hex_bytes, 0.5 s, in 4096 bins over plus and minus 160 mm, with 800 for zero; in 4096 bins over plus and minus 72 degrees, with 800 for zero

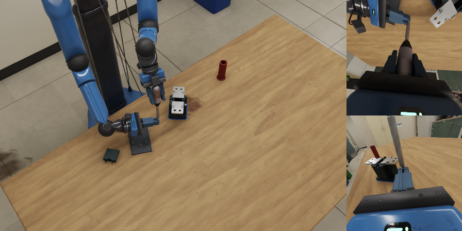R -85 1265 875, 96 12 24, 24 0 -97, 3. L -73 1098 872, 18 88 -43, 91 1 40, 39. Base. Camera 1359, -1 81 58, 100 1 0

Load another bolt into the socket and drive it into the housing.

800800800800800800FFF80F80382F800800800FD6800800800
